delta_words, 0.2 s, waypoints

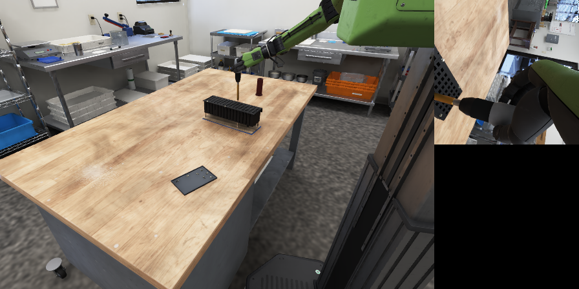R 102 320 1194, -58 50 64, -73 3 -68, 28, tips 15 25 124, 24 68 125, 7 67 125, -10 43 55. Base. Camera 606, 0 54 84, 100 0 0

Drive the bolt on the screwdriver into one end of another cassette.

R left 2 down 1 near 1 cw 1 close 15t502519495i498489497m500493498 B500500500
